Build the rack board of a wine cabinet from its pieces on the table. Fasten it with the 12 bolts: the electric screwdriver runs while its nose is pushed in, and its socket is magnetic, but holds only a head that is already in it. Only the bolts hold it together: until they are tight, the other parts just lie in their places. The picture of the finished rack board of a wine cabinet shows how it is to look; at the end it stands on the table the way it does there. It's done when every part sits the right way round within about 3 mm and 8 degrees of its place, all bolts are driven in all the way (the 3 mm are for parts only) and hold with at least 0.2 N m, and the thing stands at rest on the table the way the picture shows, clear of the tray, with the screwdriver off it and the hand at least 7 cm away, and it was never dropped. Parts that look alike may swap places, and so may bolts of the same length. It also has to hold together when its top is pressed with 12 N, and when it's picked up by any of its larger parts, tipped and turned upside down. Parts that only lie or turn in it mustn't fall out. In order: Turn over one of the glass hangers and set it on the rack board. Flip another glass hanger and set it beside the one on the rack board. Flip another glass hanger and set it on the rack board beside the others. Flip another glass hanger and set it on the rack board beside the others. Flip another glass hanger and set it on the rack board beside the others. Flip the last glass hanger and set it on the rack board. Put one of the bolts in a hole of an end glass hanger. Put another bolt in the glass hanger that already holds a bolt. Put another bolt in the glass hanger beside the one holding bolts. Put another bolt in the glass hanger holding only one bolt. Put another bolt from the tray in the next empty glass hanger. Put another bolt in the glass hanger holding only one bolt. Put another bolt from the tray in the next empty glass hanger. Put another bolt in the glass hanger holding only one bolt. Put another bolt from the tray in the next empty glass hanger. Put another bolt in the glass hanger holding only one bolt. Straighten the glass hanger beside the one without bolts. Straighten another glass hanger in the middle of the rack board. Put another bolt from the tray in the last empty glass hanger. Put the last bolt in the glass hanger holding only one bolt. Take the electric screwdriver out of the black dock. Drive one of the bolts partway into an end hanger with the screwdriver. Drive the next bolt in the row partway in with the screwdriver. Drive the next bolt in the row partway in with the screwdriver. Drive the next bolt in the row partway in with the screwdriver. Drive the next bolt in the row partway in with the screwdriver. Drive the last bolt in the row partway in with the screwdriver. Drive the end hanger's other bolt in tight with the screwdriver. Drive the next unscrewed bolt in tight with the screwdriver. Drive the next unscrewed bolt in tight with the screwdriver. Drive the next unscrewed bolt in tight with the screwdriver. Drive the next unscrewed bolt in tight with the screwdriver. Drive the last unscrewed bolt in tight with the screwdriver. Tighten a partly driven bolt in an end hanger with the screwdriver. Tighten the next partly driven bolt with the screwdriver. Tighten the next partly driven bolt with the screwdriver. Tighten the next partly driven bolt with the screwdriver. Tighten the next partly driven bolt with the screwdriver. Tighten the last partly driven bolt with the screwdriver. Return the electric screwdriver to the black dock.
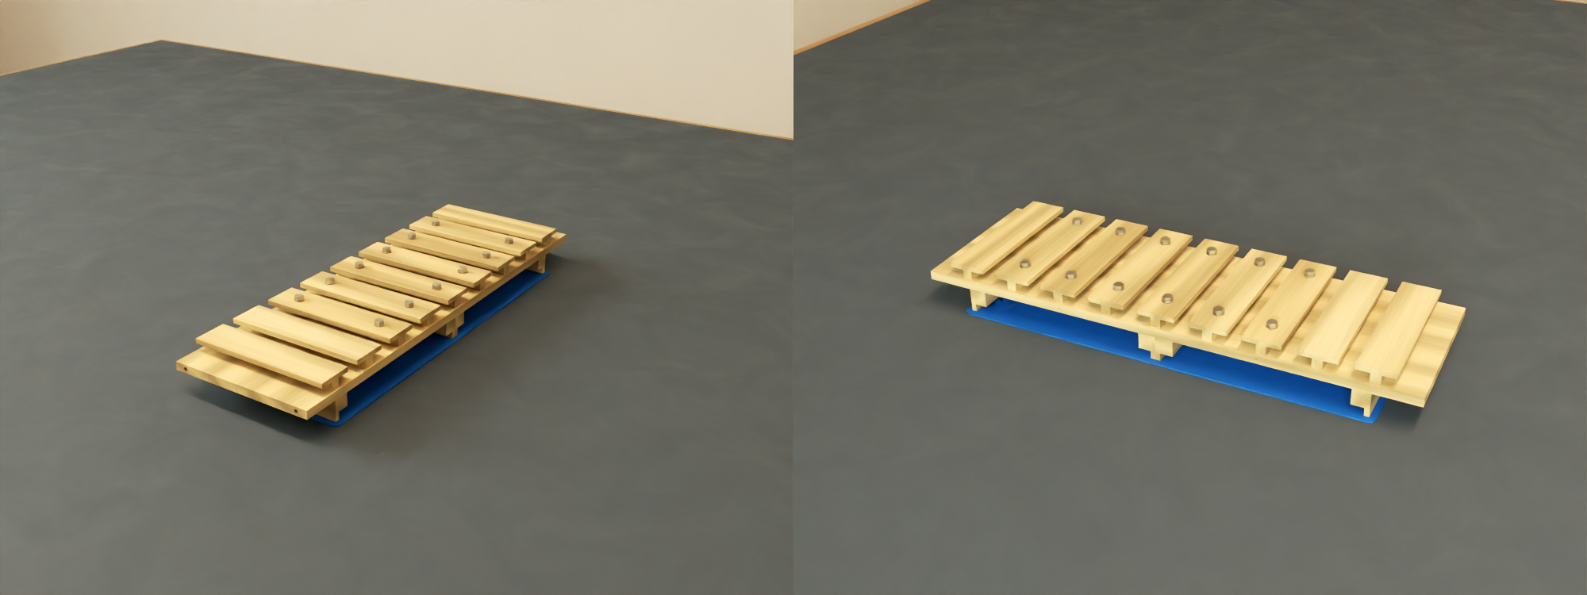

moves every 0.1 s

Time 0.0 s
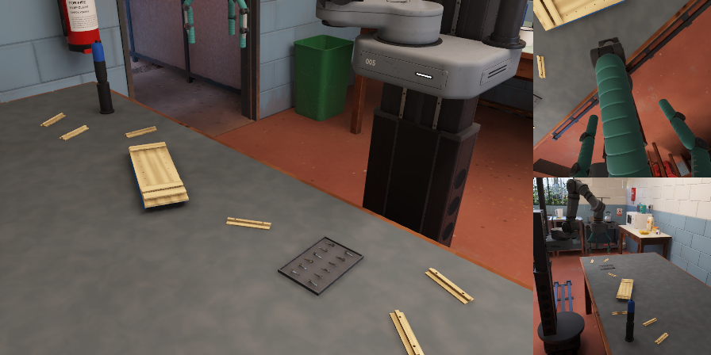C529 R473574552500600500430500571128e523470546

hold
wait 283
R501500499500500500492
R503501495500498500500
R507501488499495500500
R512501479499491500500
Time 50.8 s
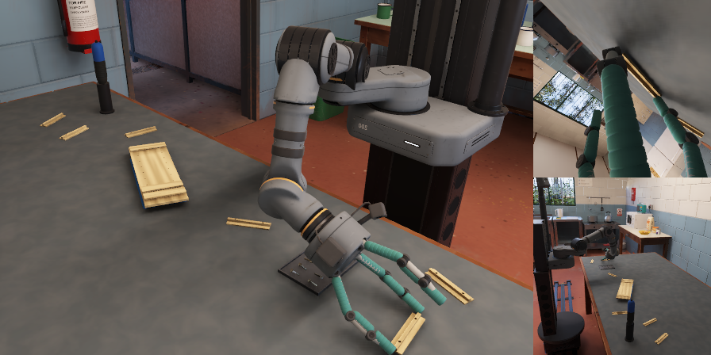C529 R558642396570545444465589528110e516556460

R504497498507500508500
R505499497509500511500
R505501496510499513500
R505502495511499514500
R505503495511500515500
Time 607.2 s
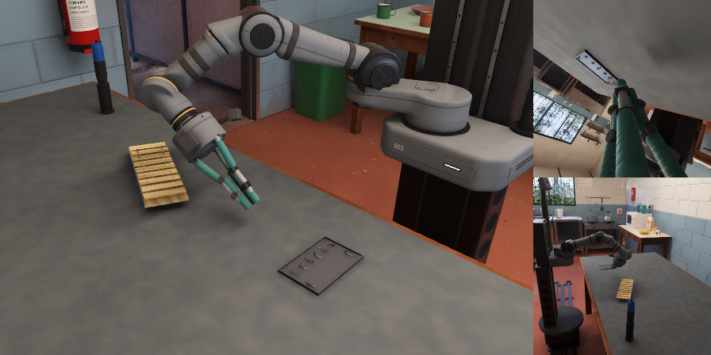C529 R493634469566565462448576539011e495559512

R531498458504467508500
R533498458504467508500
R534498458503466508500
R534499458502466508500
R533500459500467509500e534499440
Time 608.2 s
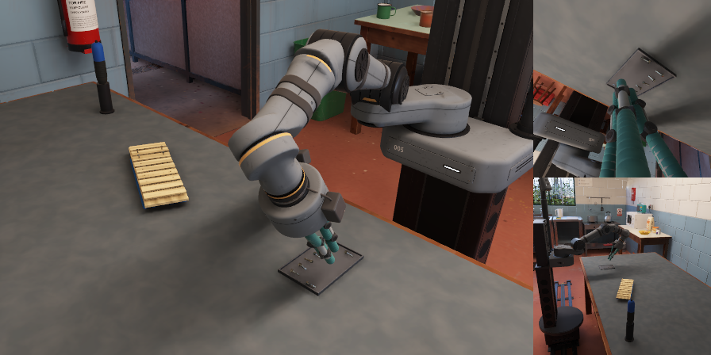C529 R528633425535586538428551452011e529555448

R534500462494467507500e547498470
R534499461493467507500
R534498461492466505500
R533498462492466504500
R532500463491467504500
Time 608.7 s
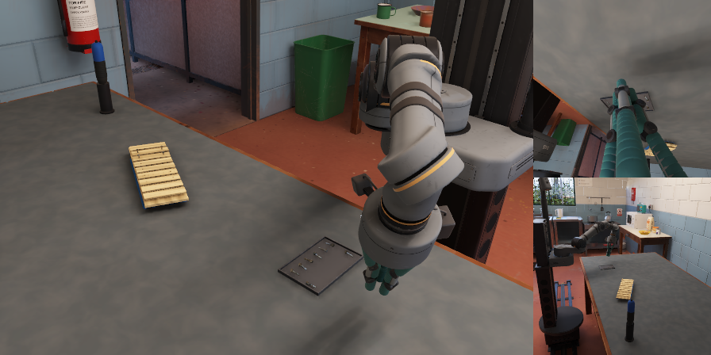C529 R546633404500593538468536412011e554553434

R531502464491467503500e536501493
R530502463491467501500
R531502462491466500500
R532501462490466499500
R533500463490466498500
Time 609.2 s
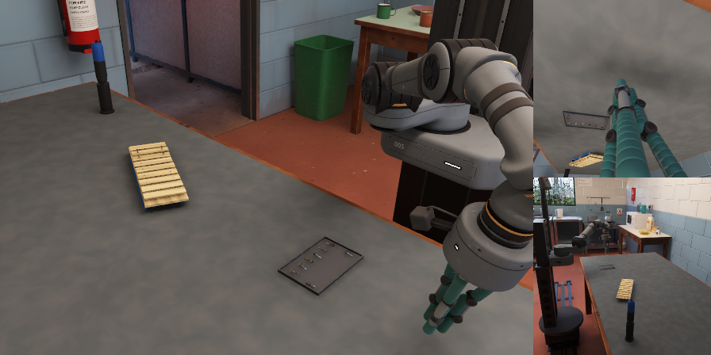C529 R563634384481597515527520406011e571553431

R532499464491467496500e516502503
R532497464491466495500
R529497466492468495500
R525497471493472495500
R519499477495478495500
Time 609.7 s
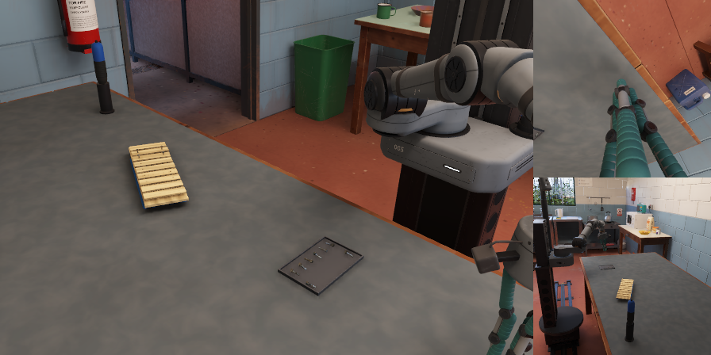C529 R579632366486599491577505436011e578554430

R512500483497485496500
R505501489498492498500
hold
R500500499
hold
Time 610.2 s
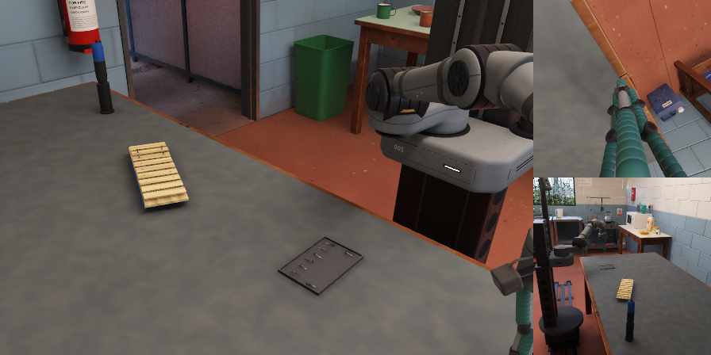C529 R583633361491599487586501449011e578555429

hold
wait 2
R500497500
R500491500
R500483500e498485501
R500476500e498476500
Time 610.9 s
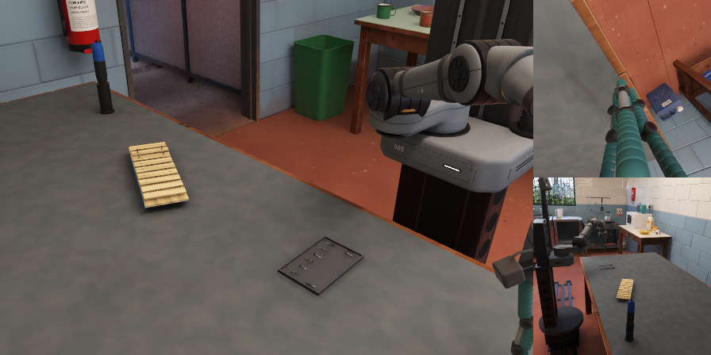C529 R583629361492599487586500448011e578552429

R500471500e498471500
R500470501e498469500
R500470500e498468500
R500470500500500500500e498469499
R501473500e497472499
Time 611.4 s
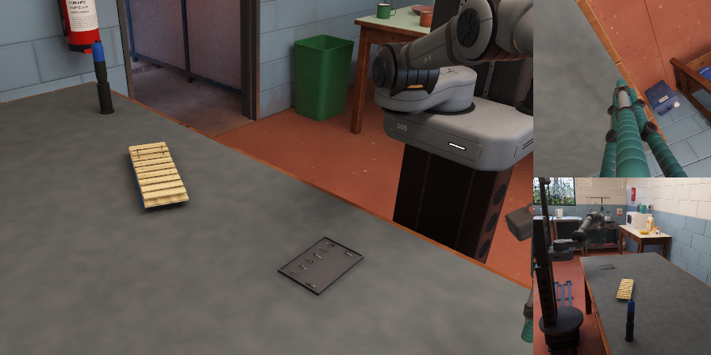C529 R583612361492599486586500448011e579535429

R500478500e497478499
R500486500e497485499
R500493500
R500499500
hold
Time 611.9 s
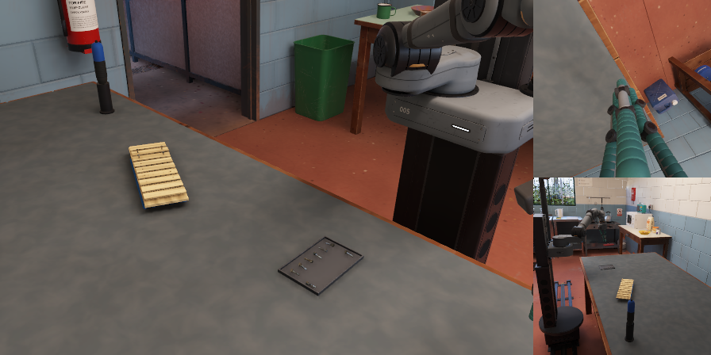C529 R583606361492599486586500448011e579529429

hold
hold
R500499500
hold
B500498500
B500491500
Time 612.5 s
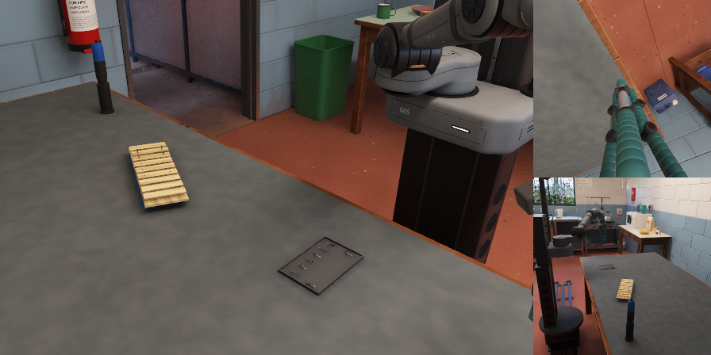C529 R583606361492599486586500448011e578529430

B500480500
B501469500
B502459500
B502451500
B502445500
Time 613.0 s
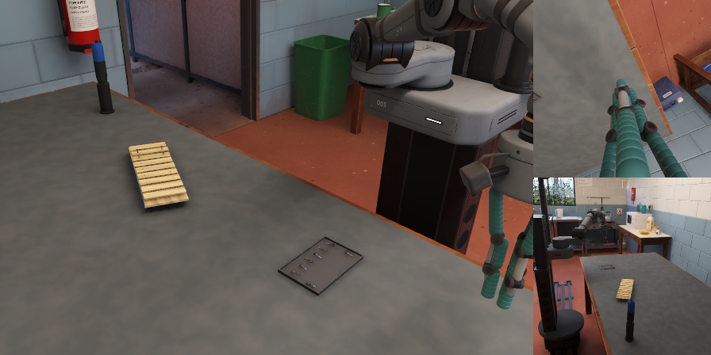C529 R570606374491599487586500448011e566529442

B502439500
B502435499
B503432499
B503432500
B502432500
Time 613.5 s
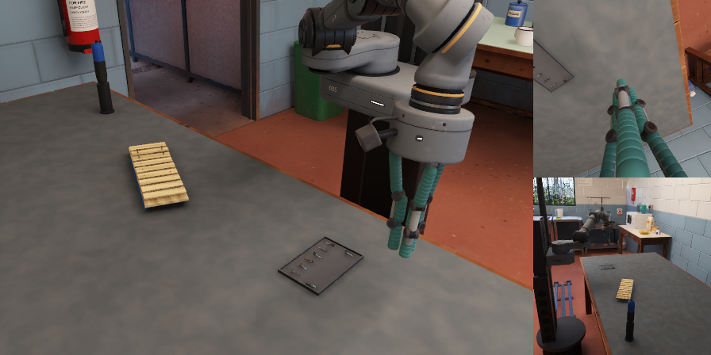C529 R545606399492599486586500448011e541529467

B502436500
B503440500
B503446500
B502452500
B501461500
